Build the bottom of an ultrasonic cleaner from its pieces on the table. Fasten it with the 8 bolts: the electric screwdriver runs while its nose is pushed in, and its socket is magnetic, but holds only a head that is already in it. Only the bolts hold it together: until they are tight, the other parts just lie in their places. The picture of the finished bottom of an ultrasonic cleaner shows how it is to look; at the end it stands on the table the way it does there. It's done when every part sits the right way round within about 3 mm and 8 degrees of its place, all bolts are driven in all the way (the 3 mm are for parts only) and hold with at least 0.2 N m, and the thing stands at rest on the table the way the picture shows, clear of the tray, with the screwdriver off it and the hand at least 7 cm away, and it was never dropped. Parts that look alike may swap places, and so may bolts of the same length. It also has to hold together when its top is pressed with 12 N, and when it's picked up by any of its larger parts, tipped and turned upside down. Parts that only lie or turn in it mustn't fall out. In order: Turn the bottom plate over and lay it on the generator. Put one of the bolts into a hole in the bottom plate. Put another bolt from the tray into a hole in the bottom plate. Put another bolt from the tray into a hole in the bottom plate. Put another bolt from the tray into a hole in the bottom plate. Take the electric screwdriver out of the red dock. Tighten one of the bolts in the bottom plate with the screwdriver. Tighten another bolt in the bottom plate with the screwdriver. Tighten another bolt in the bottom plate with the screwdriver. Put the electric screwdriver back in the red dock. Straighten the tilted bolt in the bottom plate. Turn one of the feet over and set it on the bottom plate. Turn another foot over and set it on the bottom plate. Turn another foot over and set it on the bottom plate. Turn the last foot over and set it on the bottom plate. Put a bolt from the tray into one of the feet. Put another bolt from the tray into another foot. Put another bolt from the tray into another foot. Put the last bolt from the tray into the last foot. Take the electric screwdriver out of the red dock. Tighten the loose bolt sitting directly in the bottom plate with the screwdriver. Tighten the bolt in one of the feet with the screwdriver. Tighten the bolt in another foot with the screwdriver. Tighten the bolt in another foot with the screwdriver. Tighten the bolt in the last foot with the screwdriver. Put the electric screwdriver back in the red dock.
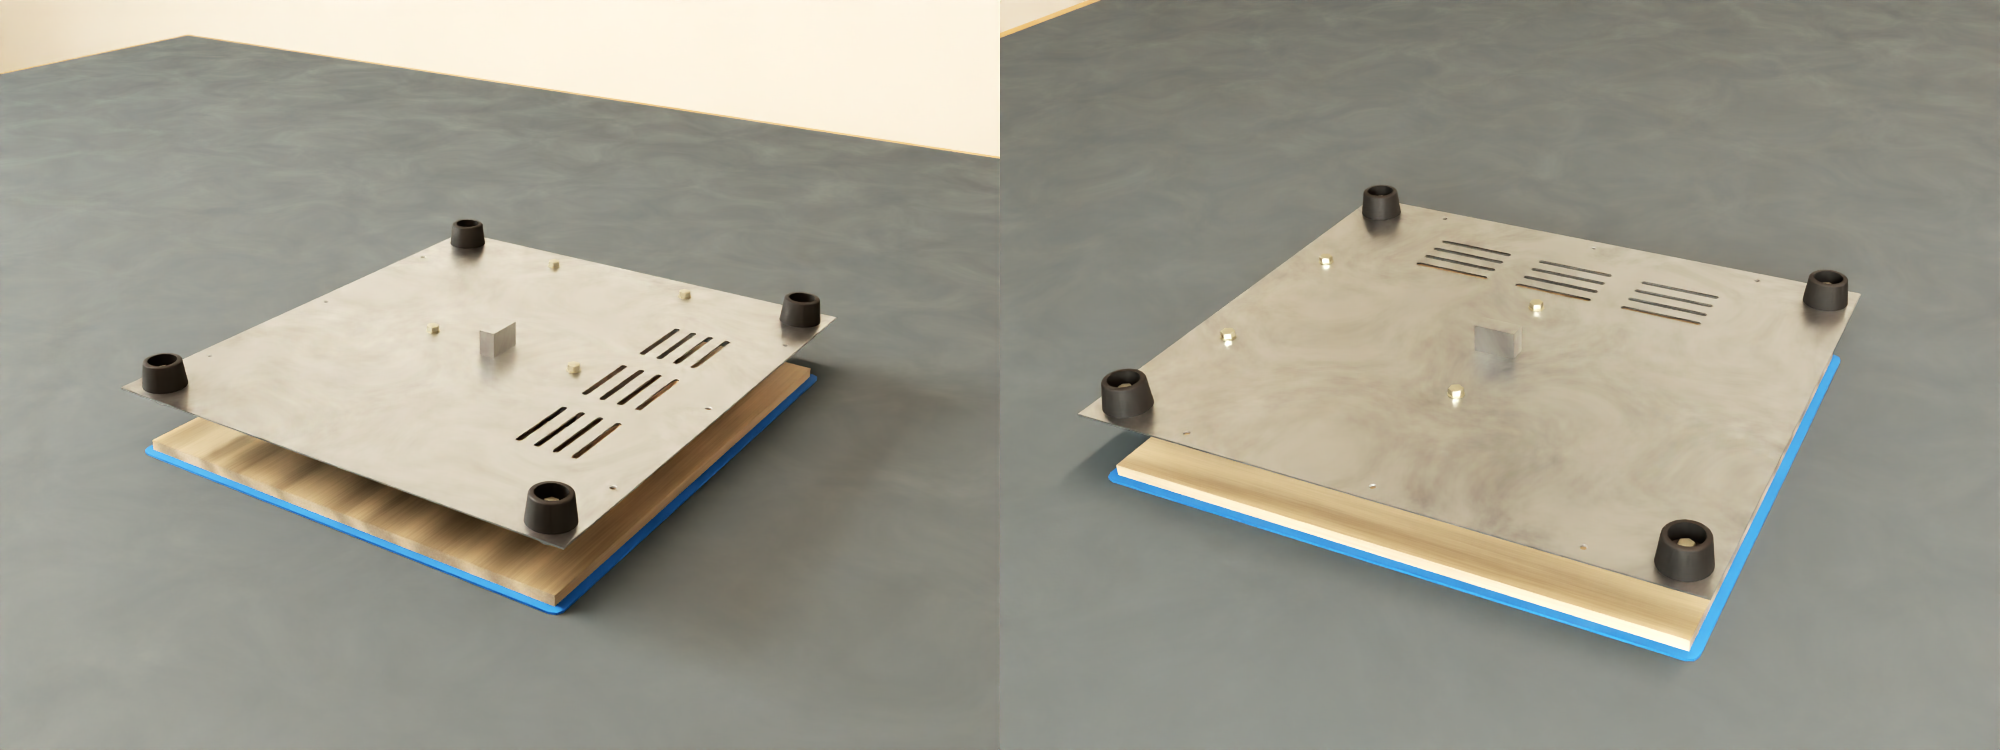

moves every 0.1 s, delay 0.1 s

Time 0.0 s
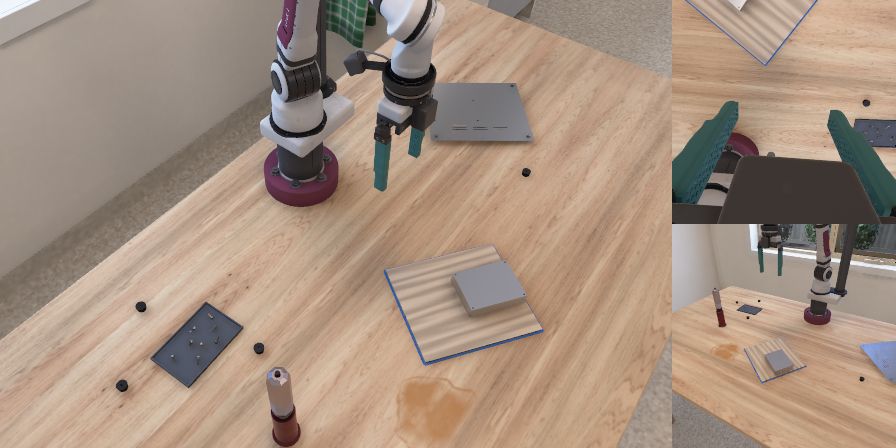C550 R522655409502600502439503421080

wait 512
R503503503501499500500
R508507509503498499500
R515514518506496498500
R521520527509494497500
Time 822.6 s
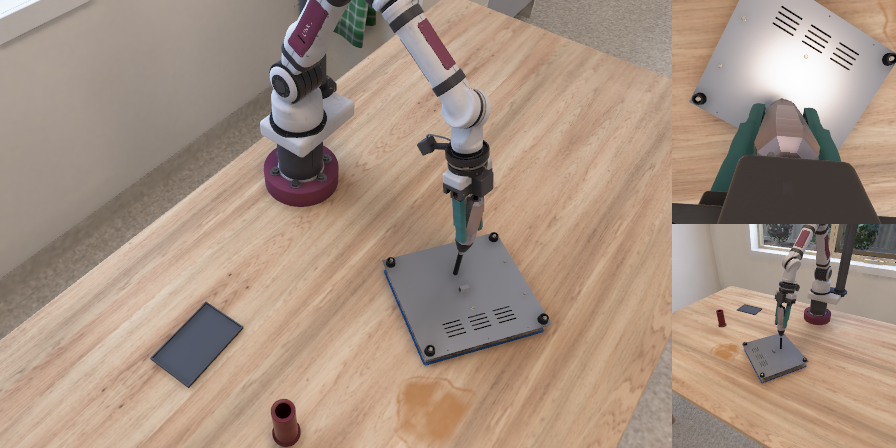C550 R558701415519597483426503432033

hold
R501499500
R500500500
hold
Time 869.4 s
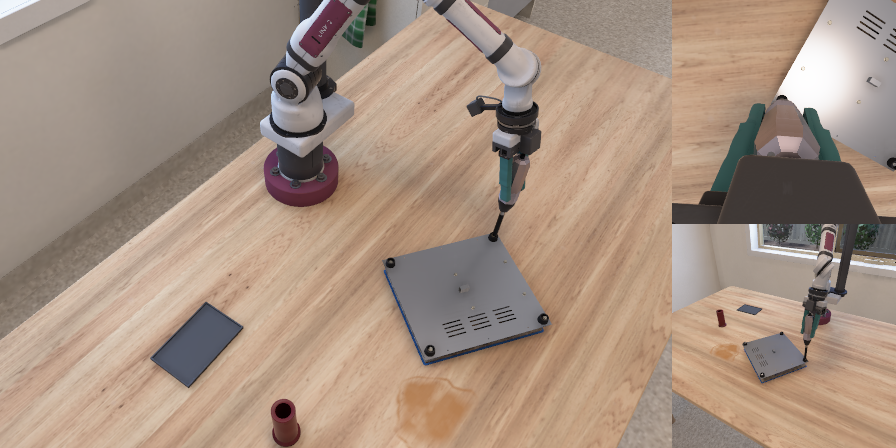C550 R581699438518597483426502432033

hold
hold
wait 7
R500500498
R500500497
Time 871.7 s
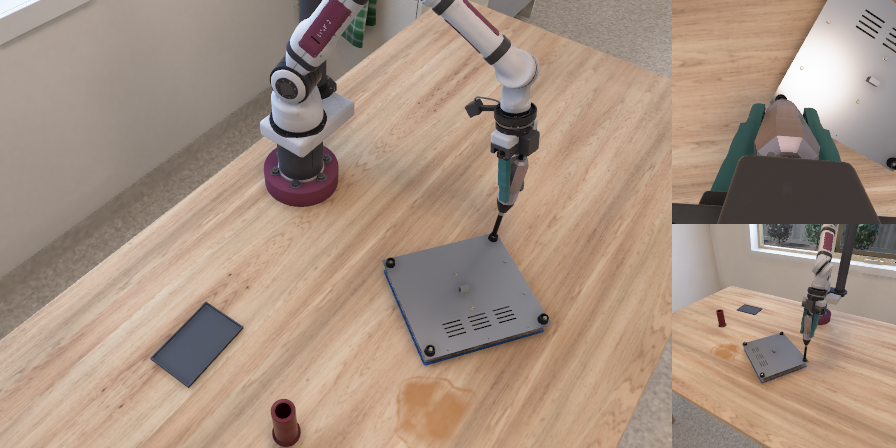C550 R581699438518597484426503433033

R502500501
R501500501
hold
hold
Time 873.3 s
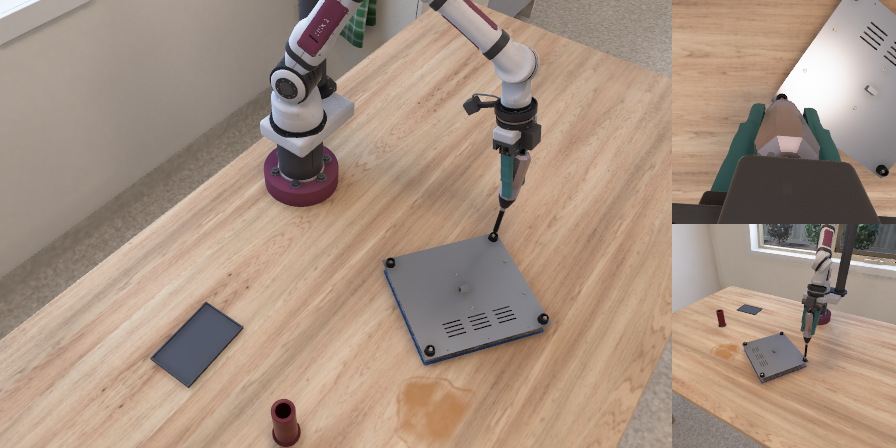C550 R581696438520597486436502423033

R501492500500481500500
R501493501500484500500
R501494501500488500500
R500495500500492500500
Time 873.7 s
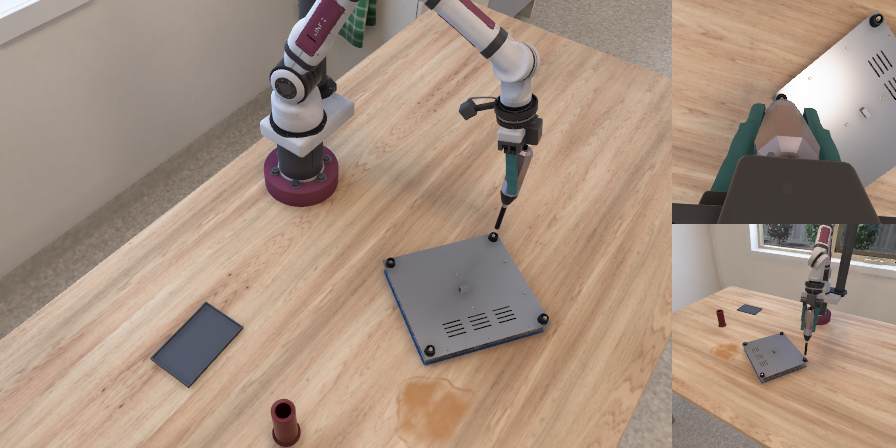C550 R582693437523597492458502409033

hold
hold
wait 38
R500500500
R499503501
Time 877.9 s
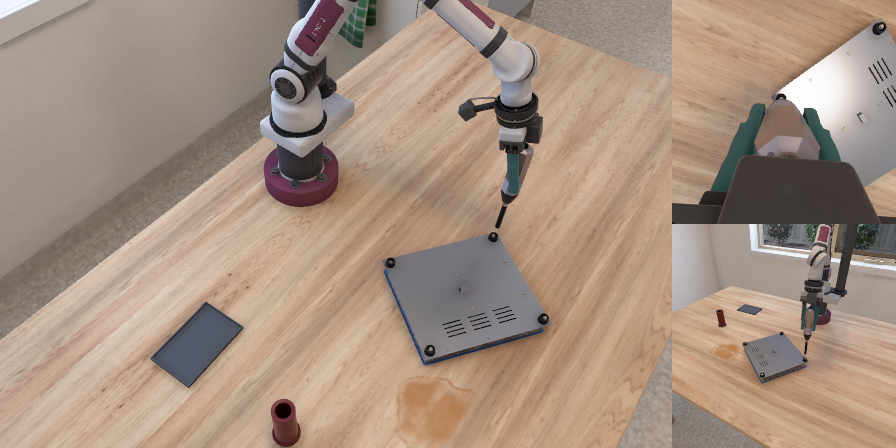C550 R582692437524597493461502408033

R498506501
R499508501
R499508501
R500507501
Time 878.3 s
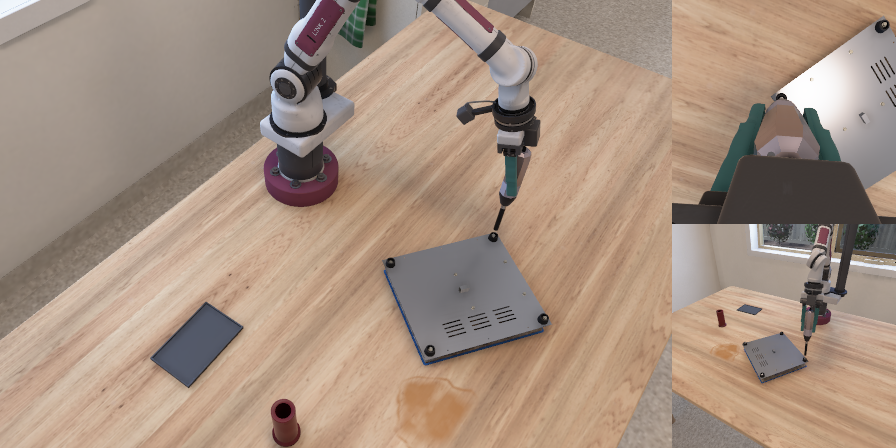C550 R582695438524597493461502408033

R500505500
R500505500
R499504500
hold
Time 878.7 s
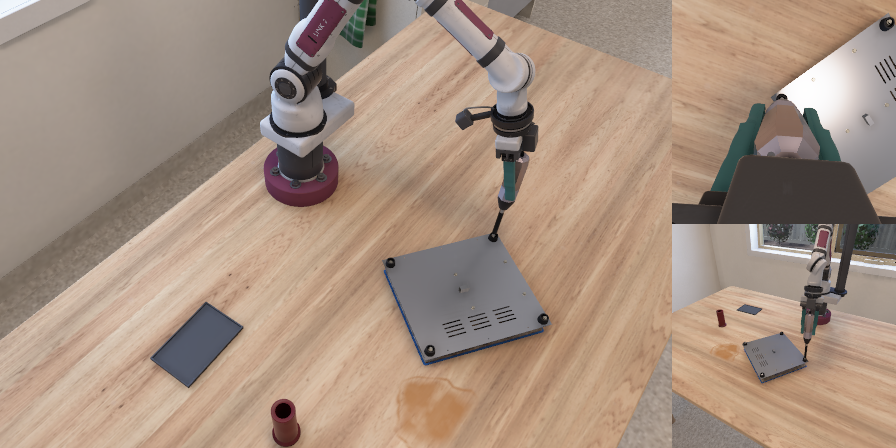C550 R582698438524597493461502408033

hold
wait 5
R500500500
R500501500
hold
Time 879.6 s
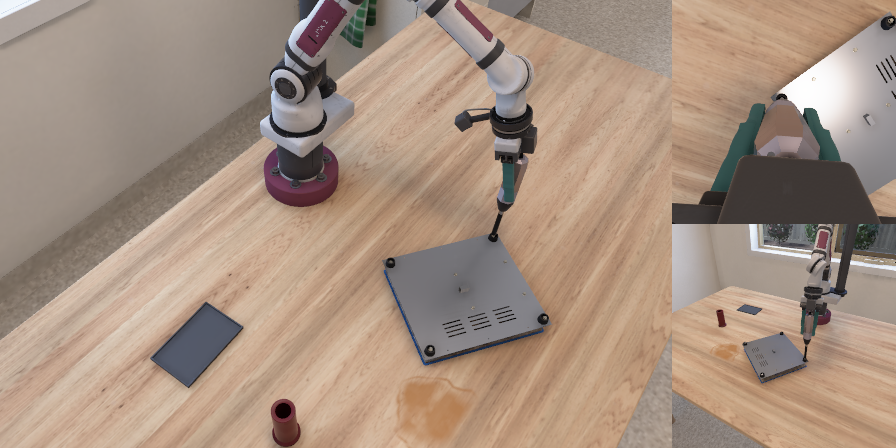C550 R581699438524597493461502408033

R500500500
R500500500
R500501500
hold
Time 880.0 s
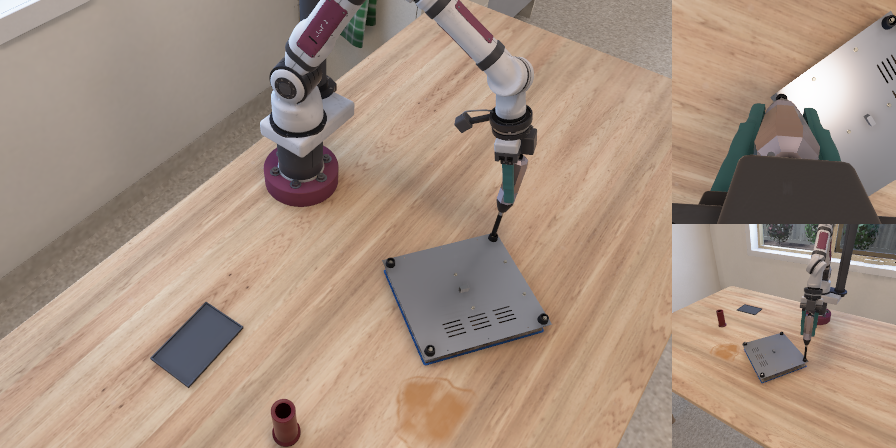C550 R581699438523597493461502408033

hold
hold
hold
hold
hold
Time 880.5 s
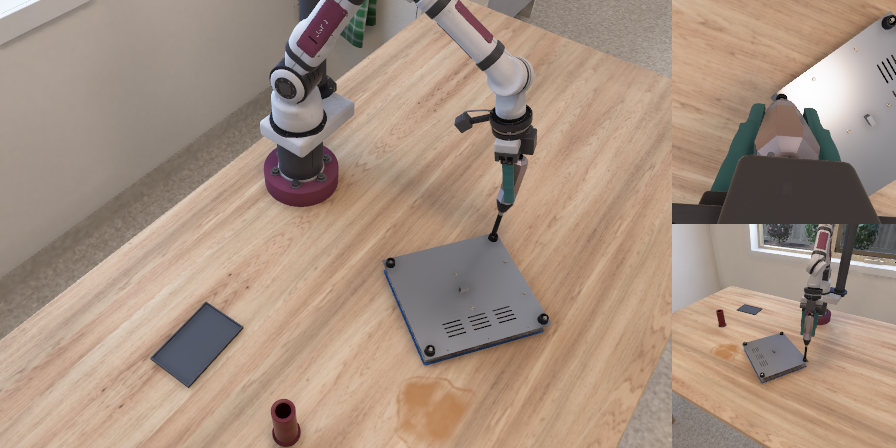C550 R581699438524597493461502408033

hold
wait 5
R501500500
hold
R502500500
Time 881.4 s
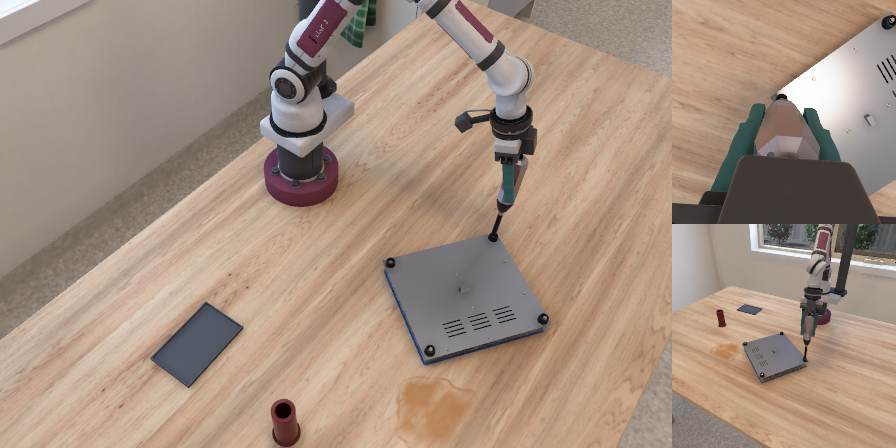C550 R582699438523597493461502408033

R502499500
R502500500
R503500499
R501499500
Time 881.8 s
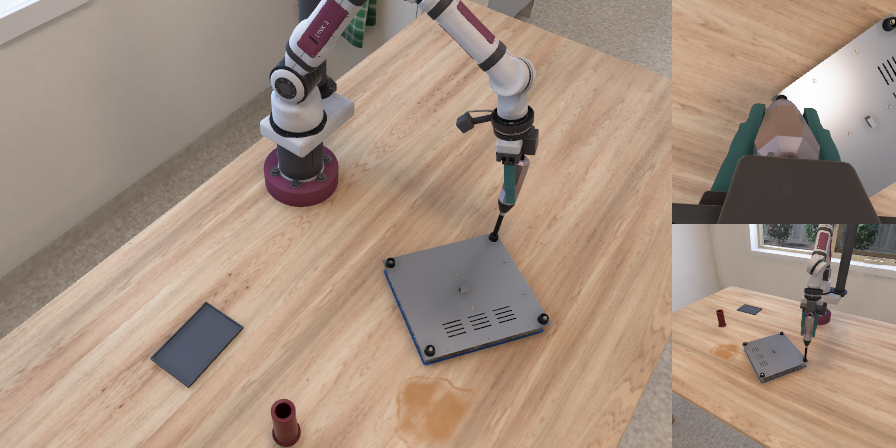C550 R582700438523597493461502408033

R501499501
R500500502
R499500501
R498500500
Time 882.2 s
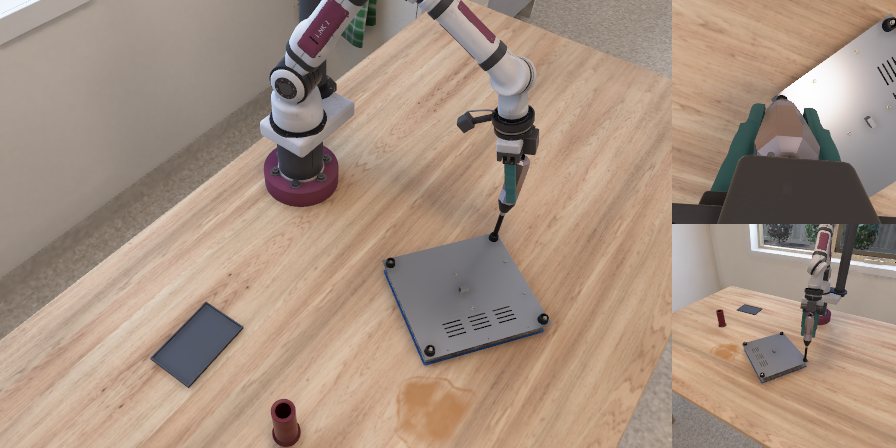C550 R582700438523597492461502408033

R498500499
hold
R500500499
hold
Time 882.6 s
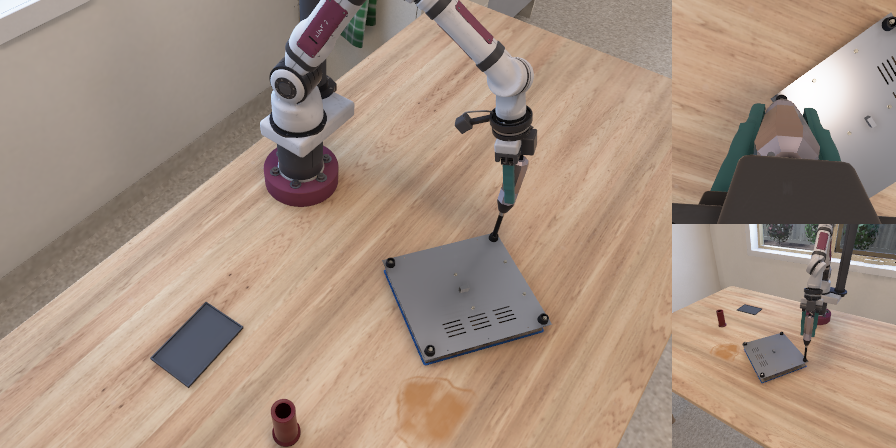C550 R582700438524597492461502408033

R501500499
hold
R501500500
R500499501
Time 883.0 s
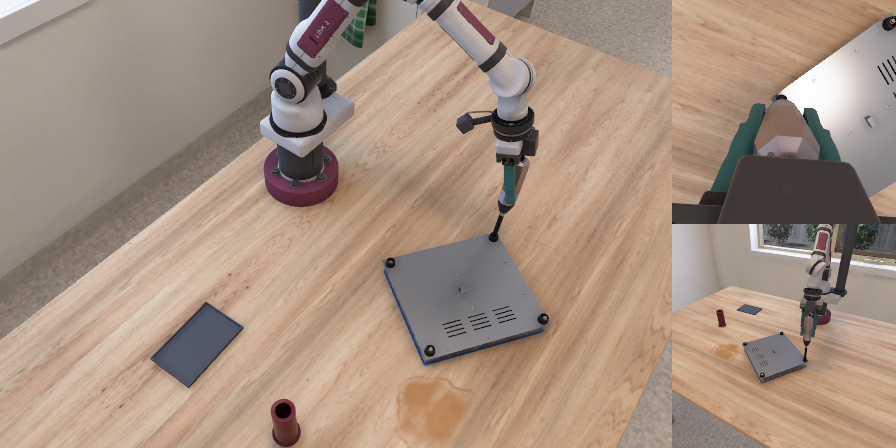C550 R582700437523597493461503408033

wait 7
R500500500
R500501500
R500504500
hold
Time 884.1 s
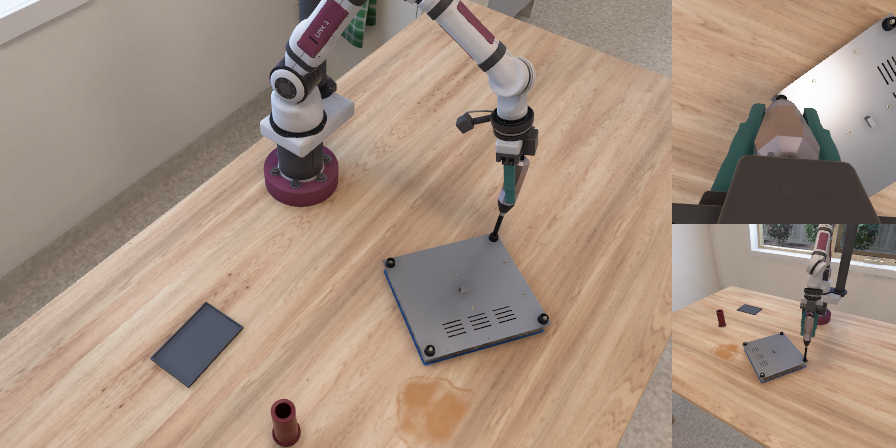C550 R582700438523597493461502408033

R500503500
R500503500
R500504500
hold
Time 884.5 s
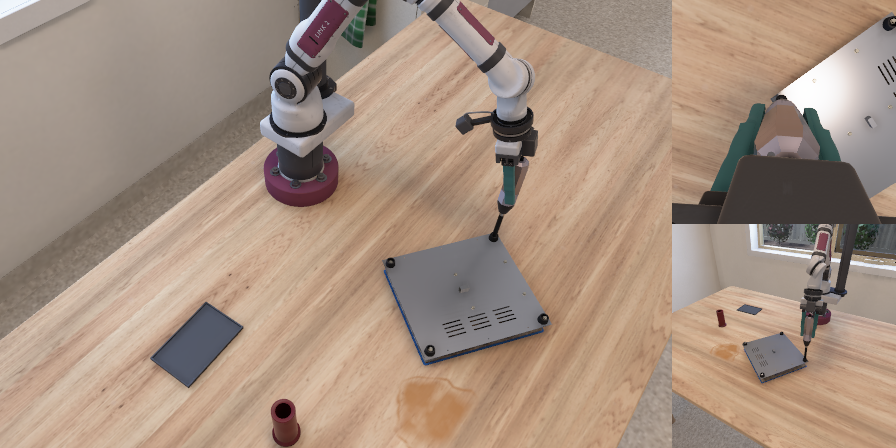C550 R582700438523597493461502408033

hold
R500504500
hold
hold
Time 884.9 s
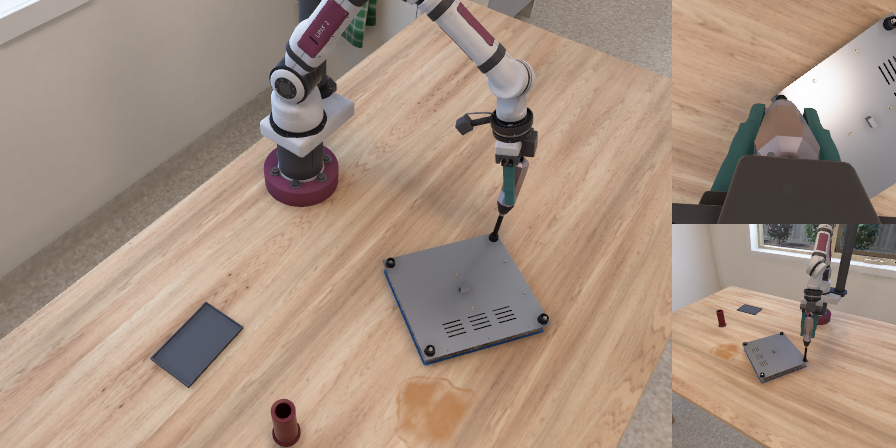C550 R582701438524597493461502408033

hold
R500504500
hold
R500504500
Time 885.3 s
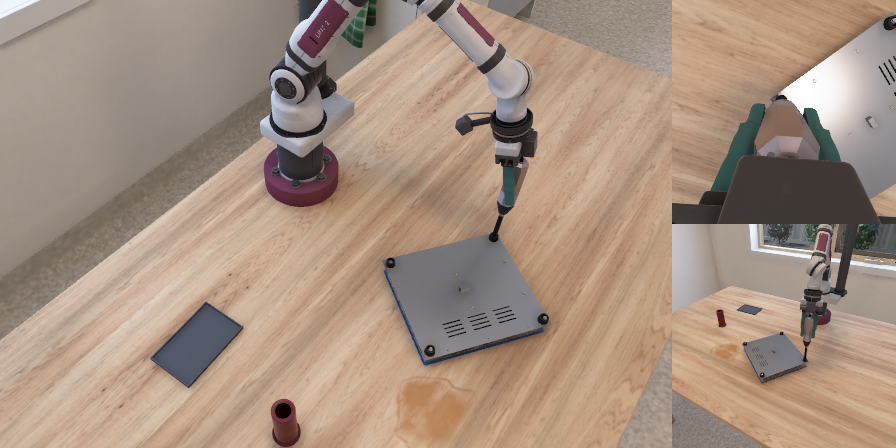C550 R582701438524597493461502408033

hold
R500504500
hold
R500504500
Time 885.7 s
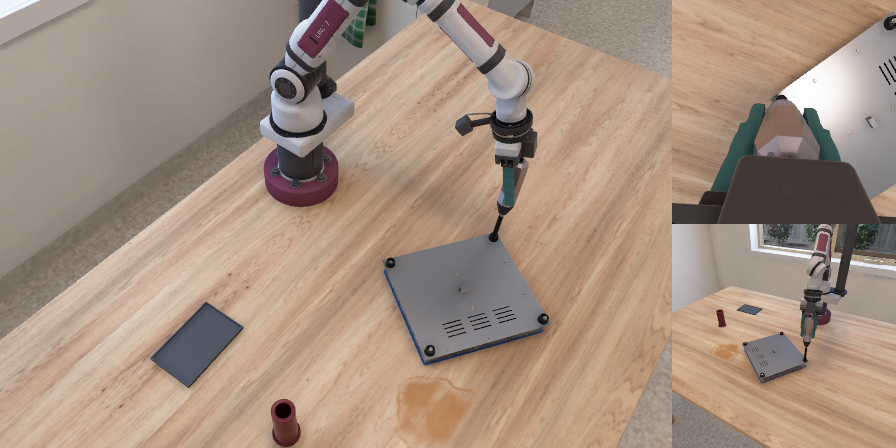C550 R582701438524597493461502408033

hold
R500505500
hold
hold
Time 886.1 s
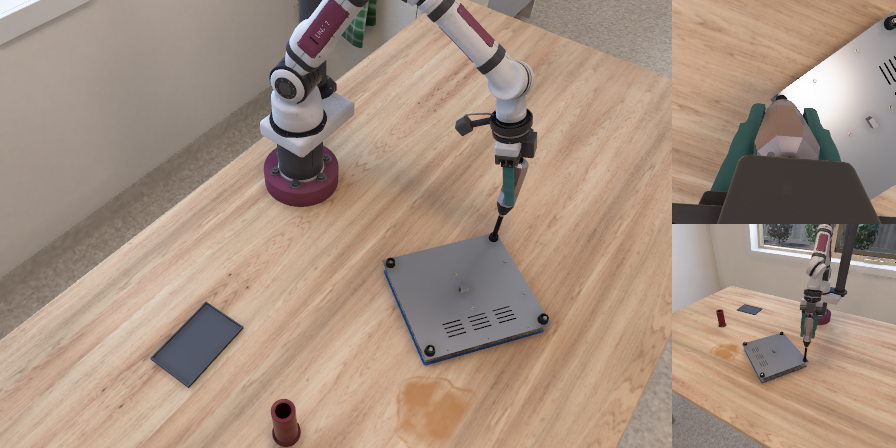C550 R582701438524597493461502408033

hold
hold
hold
hold
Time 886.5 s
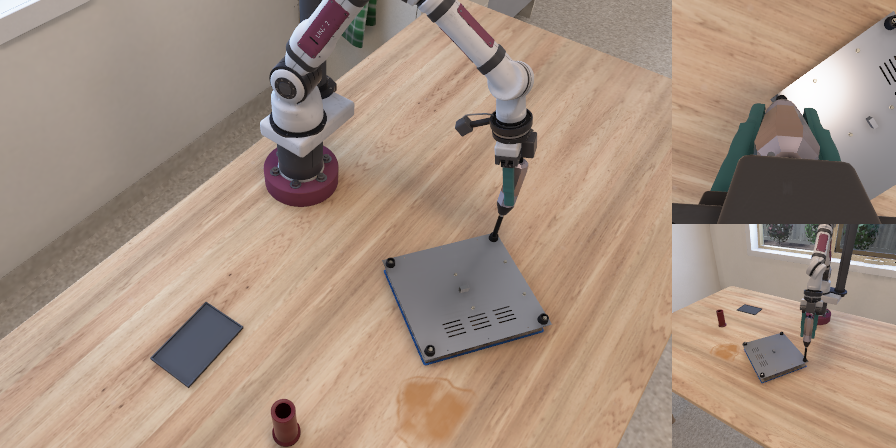C550 R582701438524597493461502408033

hold
R500505500
hold
hold
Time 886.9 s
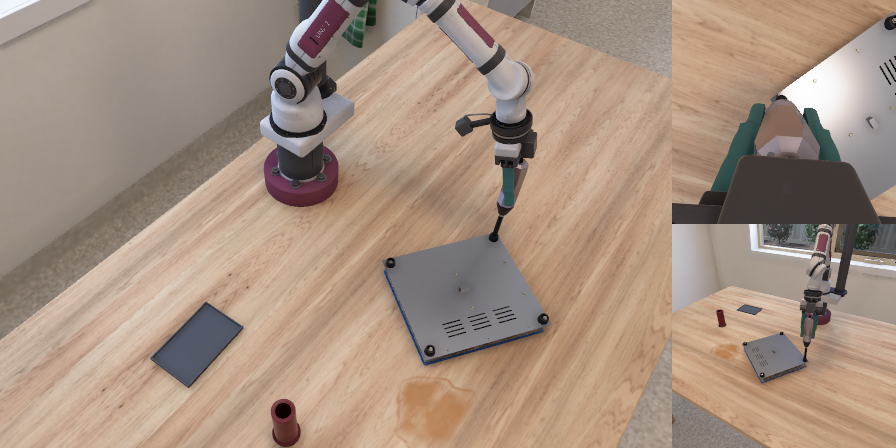C550 R582701438524597493461502408033

hold
hold
R500505500
hold
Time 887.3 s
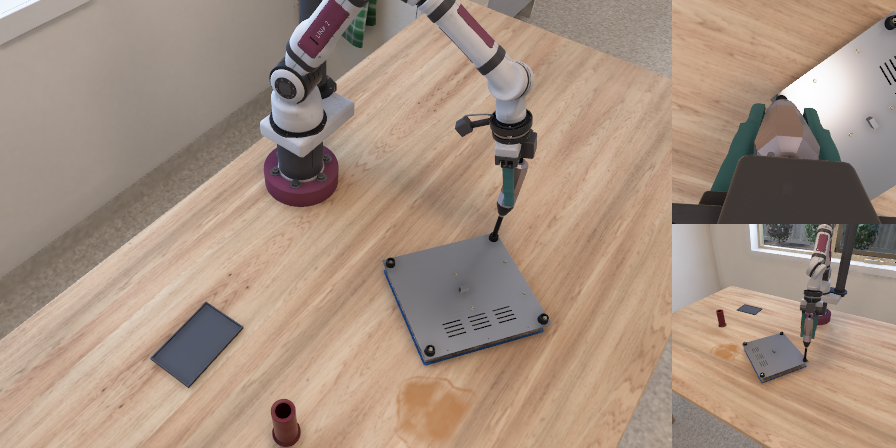C550 R582701438524597493461502408033

hold
hold
hold
hold
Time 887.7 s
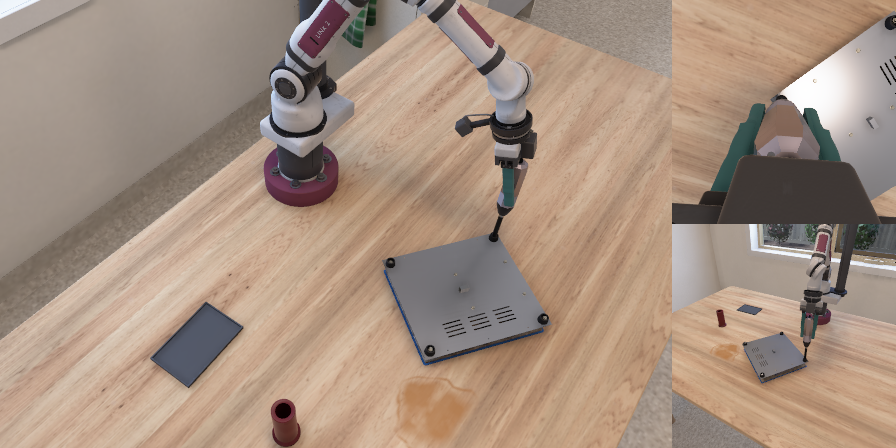C550 R582702438524597493461502408033

R500505500
hold
hold
hold
